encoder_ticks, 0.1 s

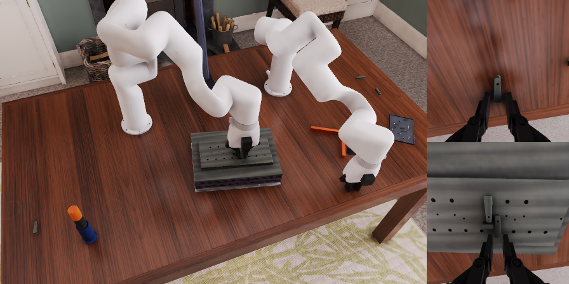R joints 7 13 34 122 -10 49 -119, 436 -23 886, 0 -1 -100, 24 97 -1, 16. L joints 41 52 -51 97 48 55 138, 643 331 785, 0 0 -100, 24 97 0, 26. Camera 1114 -387 1861, -60 23 -77, 35 94 1
2128,2192,2431,3431,1932,2601,689,16,2514,2636,1468,3154,2592,2679,3613,26

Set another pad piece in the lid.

2128,2192,2431,3431,1932,2601,689,16,2514,2635,1467,3154,2591,2680,3613,0
